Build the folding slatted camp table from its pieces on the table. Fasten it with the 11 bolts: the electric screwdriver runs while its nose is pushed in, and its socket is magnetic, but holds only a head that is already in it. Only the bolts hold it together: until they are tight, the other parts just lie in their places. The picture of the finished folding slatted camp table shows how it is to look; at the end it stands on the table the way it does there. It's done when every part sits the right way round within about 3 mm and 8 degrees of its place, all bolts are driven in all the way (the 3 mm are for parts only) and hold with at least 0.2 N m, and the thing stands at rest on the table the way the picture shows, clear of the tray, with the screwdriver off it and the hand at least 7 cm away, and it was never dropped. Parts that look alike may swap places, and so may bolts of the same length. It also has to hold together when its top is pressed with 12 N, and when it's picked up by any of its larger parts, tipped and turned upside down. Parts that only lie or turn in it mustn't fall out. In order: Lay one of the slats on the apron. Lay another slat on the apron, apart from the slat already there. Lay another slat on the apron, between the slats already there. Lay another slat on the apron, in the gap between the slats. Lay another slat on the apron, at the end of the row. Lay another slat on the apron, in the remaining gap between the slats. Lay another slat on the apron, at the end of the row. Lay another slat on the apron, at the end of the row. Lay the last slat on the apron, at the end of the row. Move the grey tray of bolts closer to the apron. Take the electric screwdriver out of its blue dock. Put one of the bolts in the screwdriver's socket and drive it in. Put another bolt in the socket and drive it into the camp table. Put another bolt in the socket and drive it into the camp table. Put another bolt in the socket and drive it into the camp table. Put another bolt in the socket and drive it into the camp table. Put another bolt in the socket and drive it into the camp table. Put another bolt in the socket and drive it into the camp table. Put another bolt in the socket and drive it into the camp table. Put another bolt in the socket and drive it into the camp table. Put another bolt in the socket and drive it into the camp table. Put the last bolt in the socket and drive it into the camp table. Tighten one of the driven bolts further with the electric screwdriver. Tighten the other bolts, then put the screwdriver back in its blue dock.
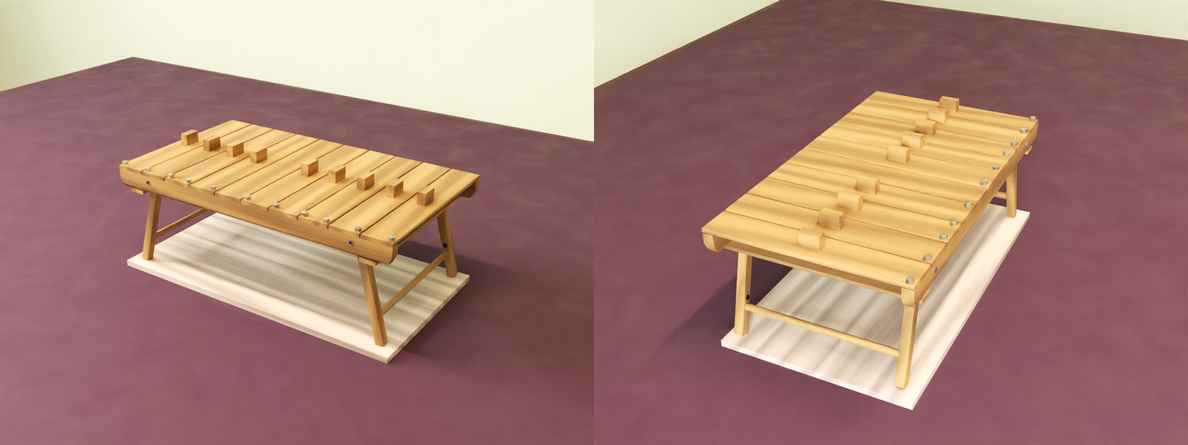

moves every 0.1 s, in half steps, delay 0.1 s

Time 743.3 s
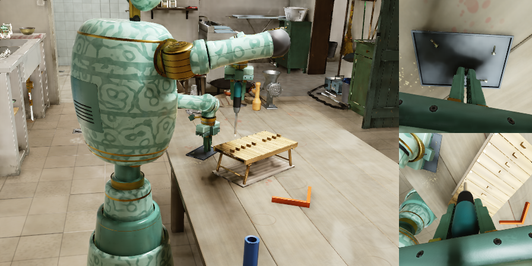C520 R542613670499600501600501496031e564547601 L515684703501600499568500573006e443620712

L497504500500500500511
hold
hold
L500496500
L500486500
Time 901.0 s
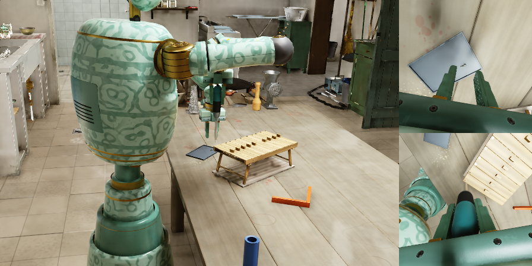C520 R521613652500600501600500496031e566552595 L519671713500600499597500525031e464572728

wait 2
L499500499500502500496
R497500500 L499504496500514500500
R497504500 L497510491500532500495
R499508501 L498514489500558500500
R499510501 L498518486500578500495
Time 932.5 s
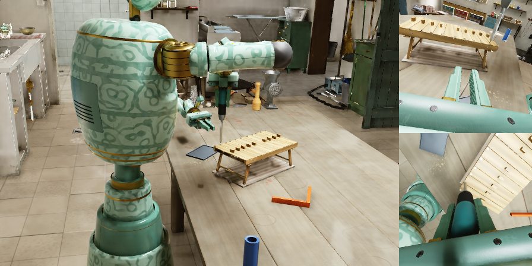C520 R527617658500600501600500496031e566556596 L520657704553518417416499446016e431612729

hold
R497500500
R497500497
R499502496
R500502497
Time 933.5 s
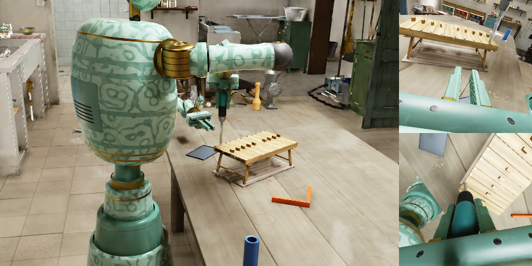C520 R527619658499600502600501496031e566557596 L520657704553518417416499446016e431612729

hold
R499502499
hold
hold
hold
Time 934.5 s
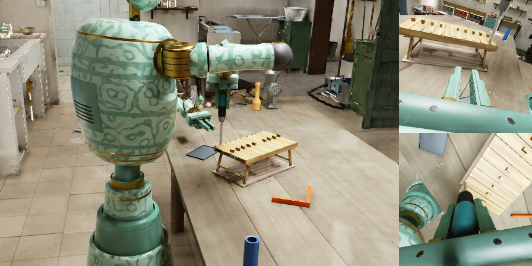C520 R527619658500600501600500496031e566558597 L520657704553518417416499446016e431612730

hold
hold
hold
hold
hold
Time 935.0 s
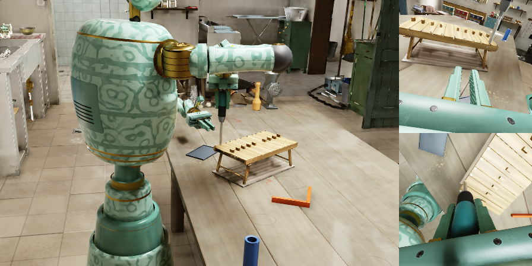C520 R527619658500600501600500496031e566558597 L520657704553518417416499446016e431612730

hold
hold
hold
hold
hold
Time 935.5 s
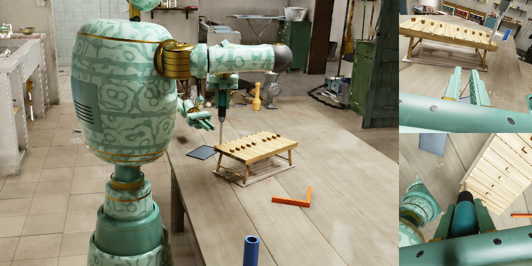C520 R527619658500600501600500496031e566558597 L520657704553518417416499446016e431612730

hold
hold
hold
hold
hold
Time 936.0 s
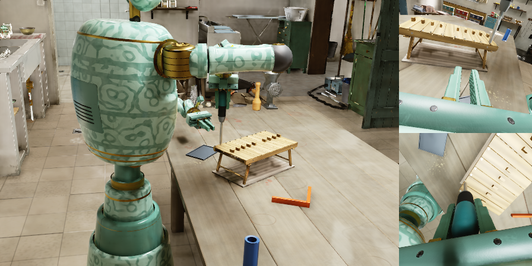C520 R527619658500600501600500496031e566558597 L520657704553518417416499446016e431612730

hold
hold
hold
hold
hold
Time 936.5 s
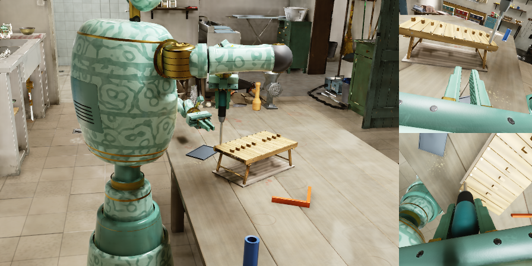C520 R527619658500600501600500496031e566558597 L520657704553518417416499446016e431612730

hold
hold
hold
hold
hold
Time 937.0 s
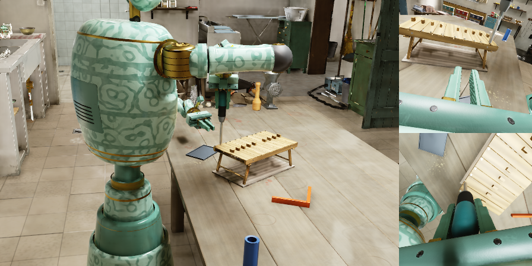C520 R527619658500600501600500496031e566558597 L520657704553518417416499446016e431612730

hold
hold
hold
hold
hold
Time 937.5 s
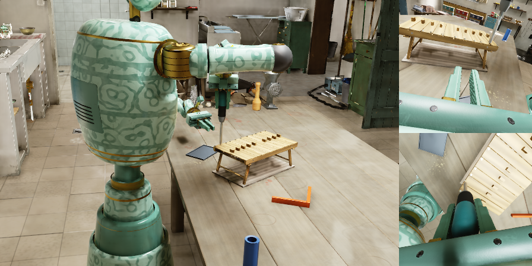C520 R527619658500600501600500496031e566558597 L520657704553518417416499446016e431612730

R500506500
R500508500
R500508500
hold
R500506500
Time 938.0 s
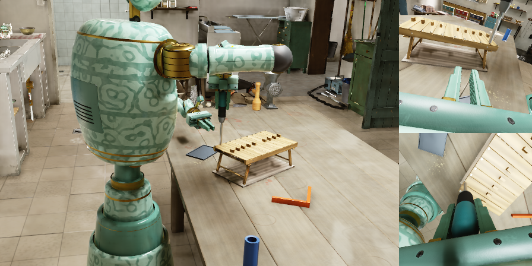C520 R527620658500600501600500496031e566558597 L520657704553518417416499446016e431612730

hold
hold
hold
hold
hold
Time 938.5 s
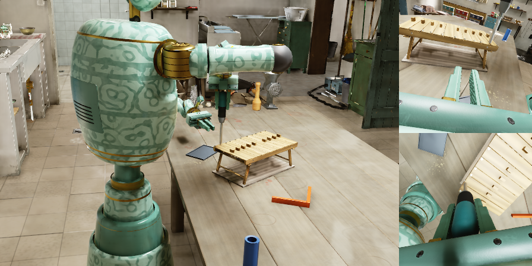C520 R527620658500600501600500496031e566559597 L520657704553518417416499446016e431612730

R500506500
L501494499
L504482496501498501500
R499506499 L519468488506494503497
L537456479511490509507
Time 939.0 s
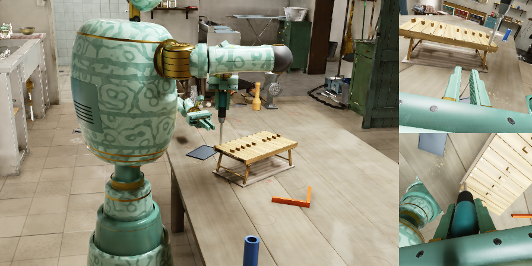C520 R527620658499600501600501496031e566559597 L520656704553519417416499446016e430612731

R501508499 L558454468514486515505
L574462459518482519500
L582476453522478521500
L588486451525474521500
L588496453525474521497
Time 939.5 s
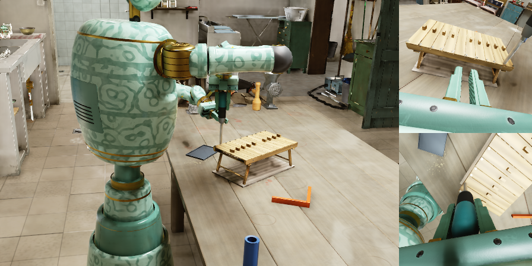C520 R527620658499600501600501496031e566559596 L537646695559538429424496435011e434605734

L588506456523474522500e594434480
R500508500 L583518460521474519497
L575526466521476516500
L556532475517482512500
L537532484512488507500
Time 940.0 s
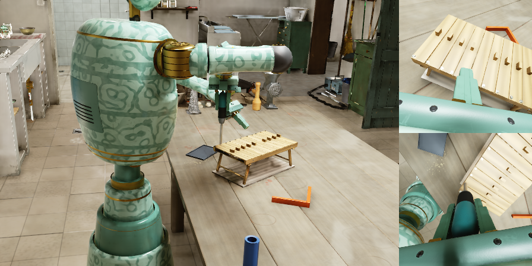C520 R527621658499600501600501496031e566559597 L559649684564560452441498419000e456592728

L520530492507492504500
L510524499
L503516500
L500508500
L500506500
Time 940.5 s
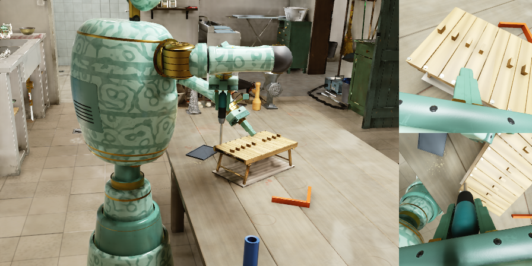C520 R527621658499600501600501496031e566559597 L564655682564565459447500415000e463592720

hold
R500508500
hold
hold
hold
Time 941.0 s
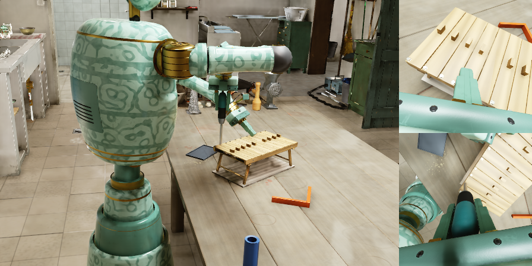C520 R527621658500600501600500496031e566559597 L565655682565565460447500415000e463592720

hold
hold
hold
R501508499
hold
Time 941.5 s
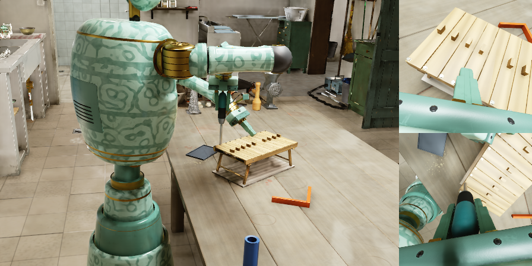C520 R527621658500600501600500496031e566559597 L565655682565565460447500415000e463592720

hold
R500506500
hold
hold
R500508500
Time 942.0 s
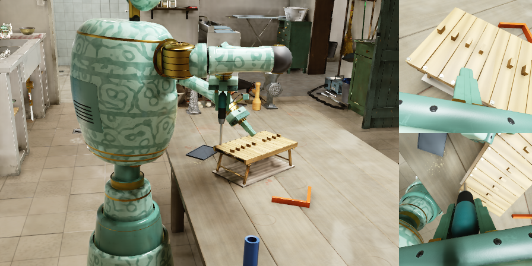C520 R527621658500600501600500496031e566559597 L565655682565565460447500415000e463592720

hold
hold
hold
hold
hold
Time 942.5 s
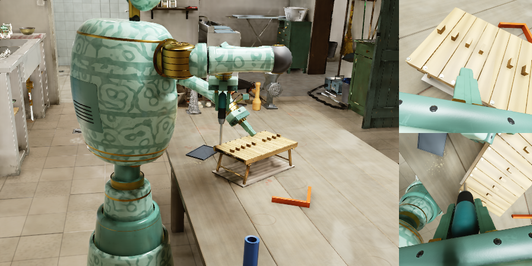C520 R527621658500600501600500496031e566559597 L565655682565565460447500415000e463592720

hold
hold
hold
hold
hold
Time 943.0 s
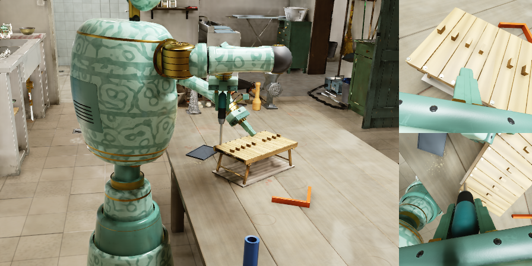C520 R527621658500600501600500496031e566559597 L565655682565565460447500415000e463592720

hold
hold
hold
hold
hold
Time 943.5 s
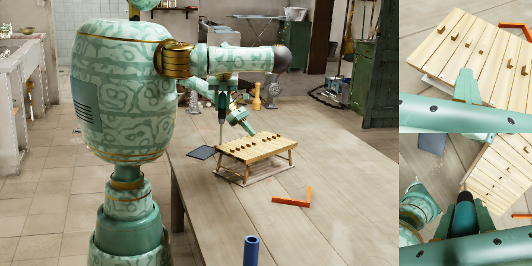C520 R527621658500600501600500496031e566559597 L565655682565565460447500415000e463592720

hold
hold
hold
hold
hold
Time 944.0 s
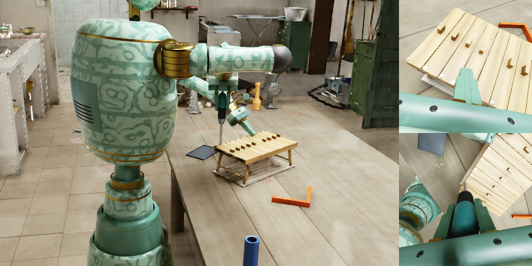C520 R527621658500600501600500496031e566559597 L565655682565565460447500415000e463592720

hold
hold
hold
hold
hold
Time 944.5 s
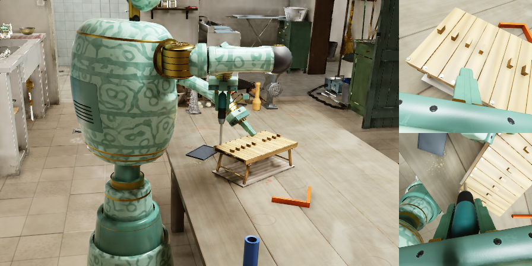C520 R527621658500600501600500496031e566559597 L565655682565565460447500415000e463592720

hold
hold
hold
hold
hold
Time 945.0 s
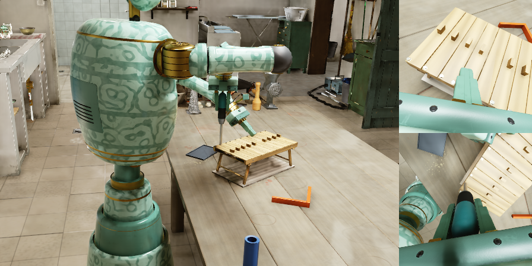C520 R527621658500600501600500496031e566559597 L565655682565565460447500415000e463592720

hold
hold
hold
hold
hold
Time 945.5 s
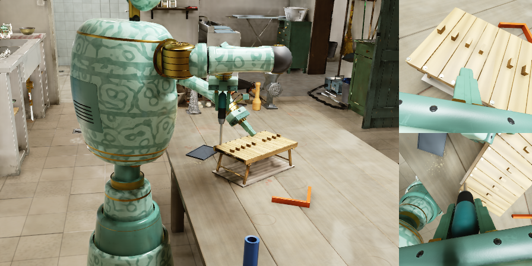C520 R527621658500600501600500496031e566559597 L565655682565565460447500415000e463592720

hold
hold
hold
hold
hold
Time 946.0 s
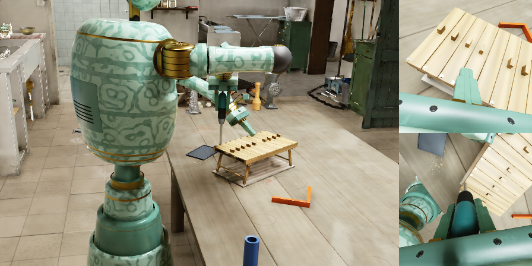C520 R527621658500600501600500496031e566559597 L565655682565565460447500415000e463592720

hold
hold
R501504499
R501502499
R501498499
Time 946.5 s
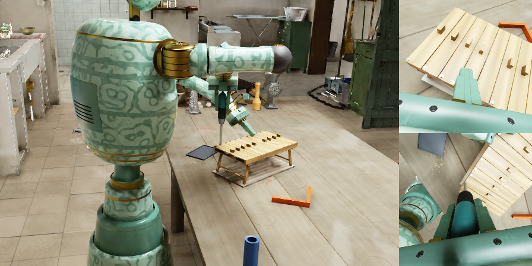C520 R527621658500600501600500496031e566559597 L565655682565565460447500415000e463592720

R501492499
R500488497
R497484494
R492482488
R486488485
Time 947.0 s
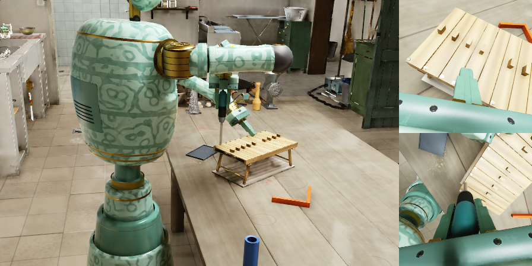C520 R527619657499600502600501496031e566558596 L565655682565565460447500415000e463592720

R482494487
R481498488
R481500488
R485502490
R490504493
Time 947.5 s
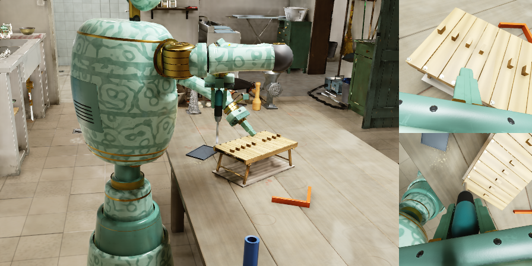C520 R523618654500600502600500496031e566558595 L565655682565565460447500415000e463592720

R493504496
hold
R497500500
hold
hold
